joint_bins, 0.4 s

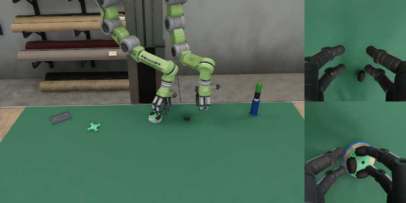R joints -51 3 43 38 127 99 -108, 446 98 47, 31 -22 -92, 59 -71 37, 35, tips 18 -26 147, 18 25 147, -18 25 146, -18 -25 147. L joints 22 -3 21 84 136 128 -60, 441 335 72, 1 -2 -100, 99 12 1, 34, tips 18 25 146, 18 -25 147, -18 -25 147, -18 25 147. Torso joints 785. Base. Camera 1722 96 963, -83 -3 -55, -1 100 -3

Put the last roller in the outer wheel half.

150 102 142 151 112 152 174 104 128 120 128 128 136 128 128 136 128 128 120 128 127 128 128 128 128 128 128 68 128 128 128 128 128 128 128 128 128 128 128 128 128 128 128 128
